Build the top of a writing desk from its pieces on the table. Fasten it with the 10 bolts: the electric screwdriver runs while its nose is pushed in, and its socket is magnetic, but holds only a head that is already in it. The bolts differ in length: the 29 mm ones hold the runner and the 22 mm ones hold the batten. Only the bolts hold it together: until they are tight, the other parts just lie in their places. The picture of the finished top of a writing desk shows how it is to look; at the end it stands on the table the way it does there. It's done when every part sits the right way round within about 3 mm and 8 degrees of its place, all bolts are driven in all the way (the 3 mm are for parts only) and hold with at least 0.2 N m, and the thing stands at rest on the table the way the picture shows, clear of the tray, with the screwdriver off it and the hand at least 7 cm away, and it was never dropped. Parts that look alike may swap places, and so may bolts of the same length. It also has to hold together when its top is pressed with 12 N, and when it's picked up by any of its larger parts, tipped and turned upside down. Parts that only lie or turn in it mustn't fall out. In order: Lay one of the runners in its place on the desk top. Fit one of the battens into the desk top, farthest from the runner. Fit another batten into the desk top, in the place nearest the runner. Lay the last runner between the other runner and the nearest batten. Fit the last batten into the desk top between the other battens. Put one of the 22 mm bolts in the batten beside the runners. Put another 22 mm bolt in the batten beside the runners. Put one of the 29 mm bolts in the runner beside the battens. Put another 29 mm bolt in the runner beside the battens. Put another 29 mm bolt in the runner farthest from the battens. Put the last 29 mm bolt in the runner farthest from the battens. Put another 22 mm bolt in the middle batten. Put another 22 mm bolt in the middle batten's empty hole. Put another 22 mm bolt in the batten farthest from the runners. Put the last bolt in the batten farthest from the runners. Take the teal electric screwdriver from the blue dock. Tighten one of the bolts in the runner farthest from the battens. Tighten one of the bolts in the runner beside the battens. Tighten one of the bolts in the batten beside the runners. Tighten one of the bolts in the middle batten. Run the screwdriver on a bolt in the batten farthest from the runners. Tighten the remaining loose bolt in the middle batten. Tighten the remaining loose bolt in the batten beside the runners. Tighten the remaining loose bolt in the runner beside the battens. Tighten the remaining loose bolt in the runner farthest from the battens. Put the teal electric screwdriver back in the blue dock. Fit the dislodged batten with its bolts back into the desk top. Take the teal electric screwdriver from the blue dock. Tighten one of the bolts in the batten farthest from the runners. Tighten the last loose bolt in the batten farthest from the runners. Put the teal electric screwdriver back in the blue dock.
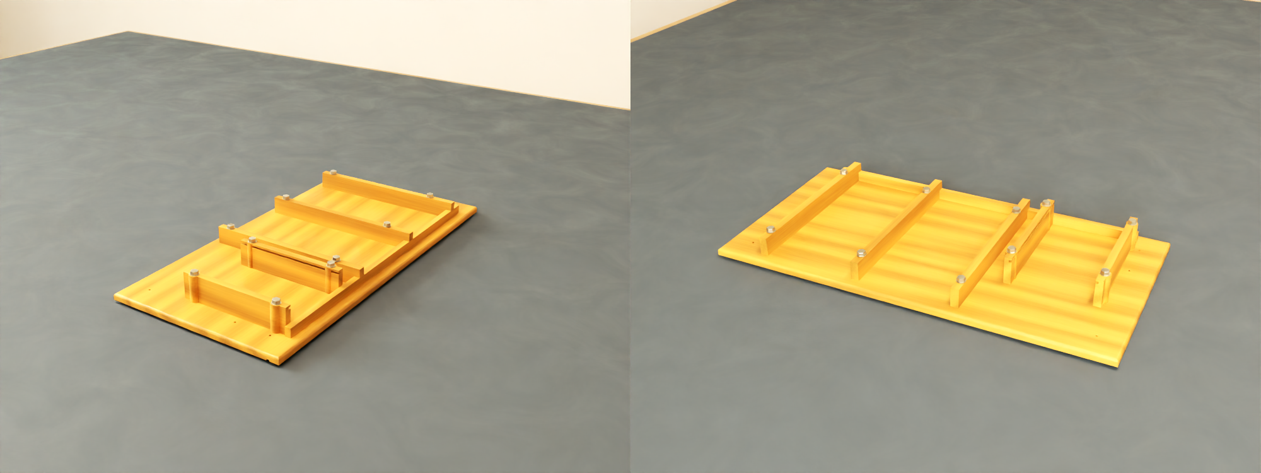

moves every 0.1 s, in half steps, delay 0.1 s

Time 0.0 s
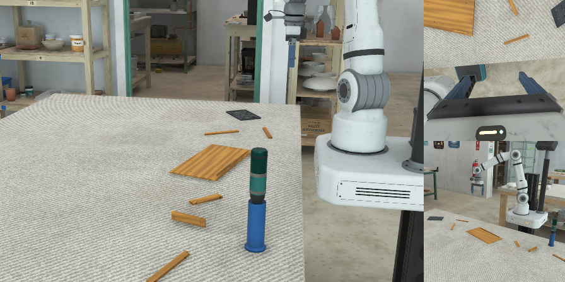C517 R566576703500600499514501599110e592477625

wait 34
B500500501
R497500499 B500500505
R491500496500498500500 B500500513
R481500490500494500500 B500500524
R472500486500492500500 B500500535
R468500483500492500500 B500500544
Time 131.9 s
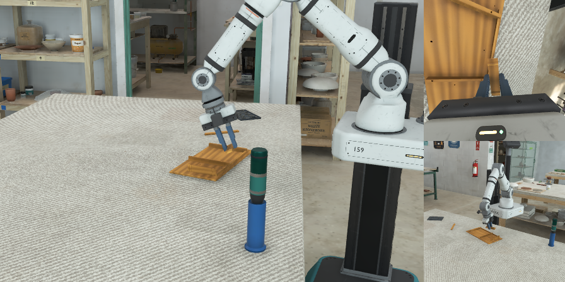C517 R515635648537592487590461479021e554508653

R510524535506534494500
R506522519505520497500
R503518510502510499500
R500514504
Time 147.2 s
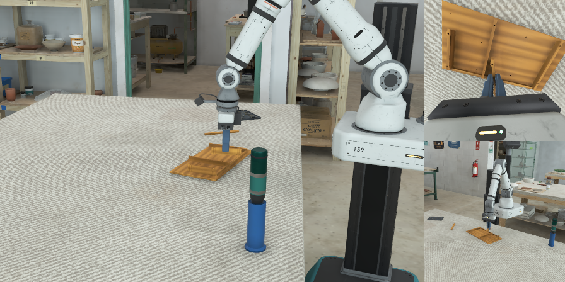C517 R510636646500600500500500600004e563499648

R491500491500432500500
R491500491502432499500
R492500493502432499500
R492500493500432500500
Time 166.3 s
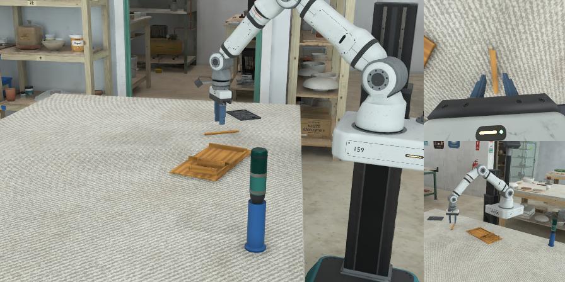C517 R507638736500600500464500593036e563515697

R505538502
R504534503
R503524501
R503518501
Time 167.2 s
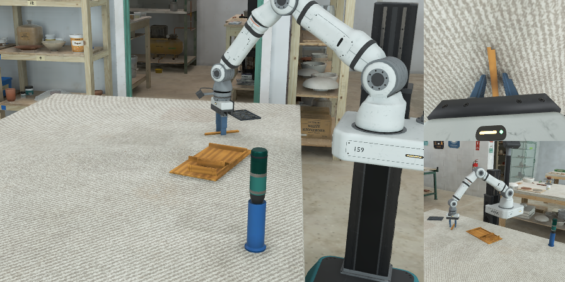C517 R509648736500600500464500593036e561520700

hold
hold
hold
hold
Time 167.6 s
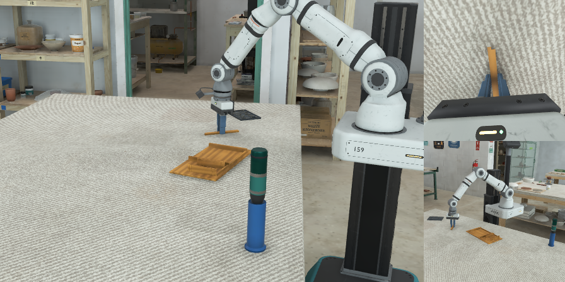C517 R509648736500600499464500593014e561520700

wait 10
R500494500
R502488499
R502478492
R502468483499496498500
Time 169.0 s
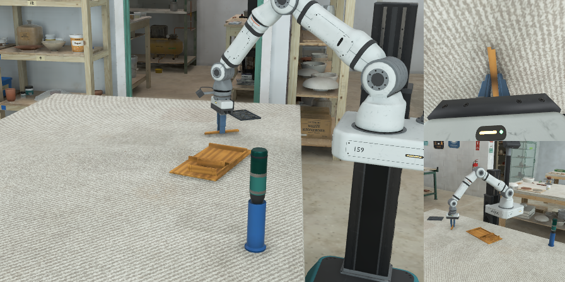C517 R509647736500600500464500593014e561519699

R505458468495490496500
R508452452494486494500
R511454432492482493500
R510458415490476490500
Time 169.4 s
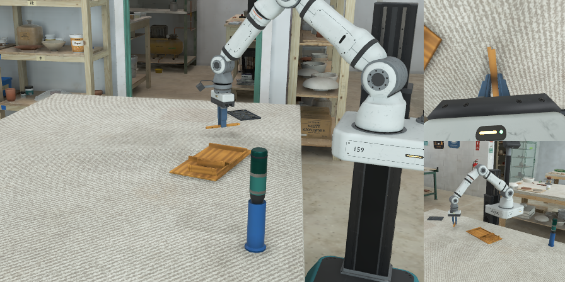C517 R510639730502600497458503591014e563513695

R508466404489474488500
R508476399488472491500
R510486398487472489500
R514494398487472489500
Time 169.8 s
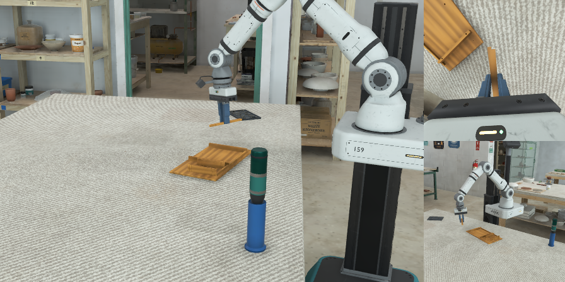C517 R513631708512599490440515579014e564506683

R514500394487472489500
R514502389487470489500
R514506389489470488500
R512510393489472488500
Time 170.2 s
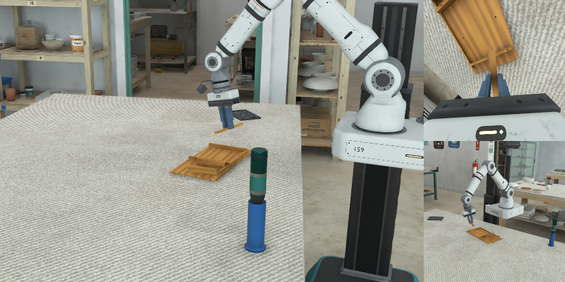C517 R516631685522596486427527563014e561504672

R513514399487474489500
R513518404487474489500
R512522418489478492500
R509524433492482493500
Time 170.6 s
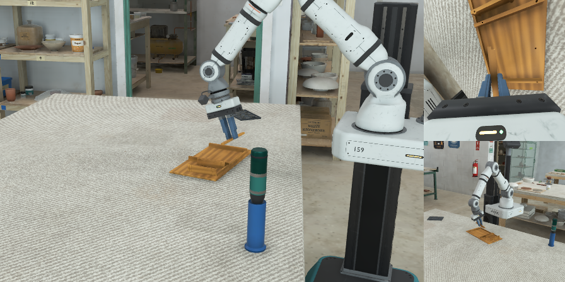C517 R519634664533593483419537545014e556507663

R505524460495488496500
R503522480496494497500
R502518492
R501512497
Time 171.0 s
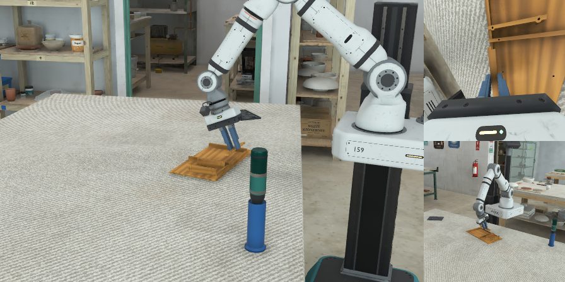C517 R521638657537591483417541537014e553509660

hold
hold
R501500502
hold
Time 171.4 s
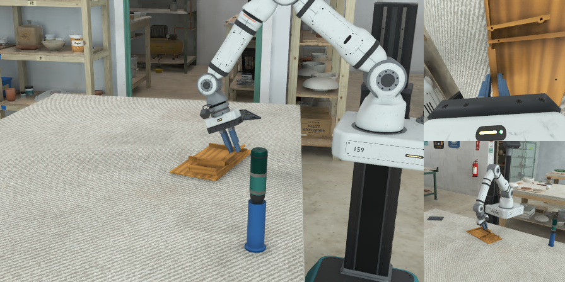C517 R521640656537591483417541537014e552510660

R500500500
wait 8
R500502500
R499504498
R498508497
R499512494
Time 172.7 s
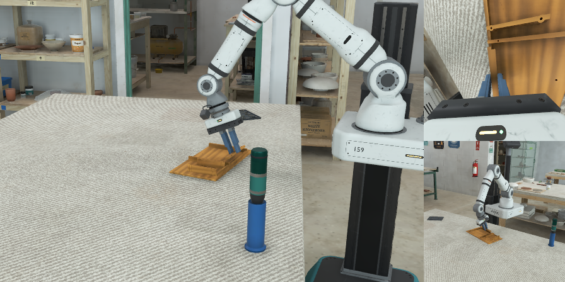C517 R520640656537591483417541537014e552511660

R500512496
R501510497
R500506500
R500504500500500500513
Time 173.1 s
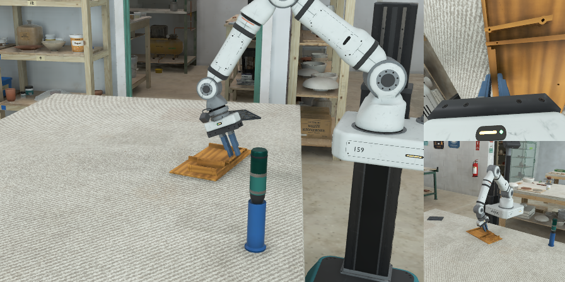C517 R520643655537591483417541537014e550513660

R503500501
hold
hold
hold
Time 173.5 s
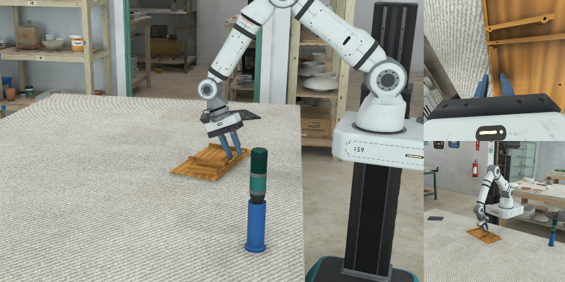C517 R521643656537591483417541537027e551512660

hold
R502498499
hold
R502498499
hold
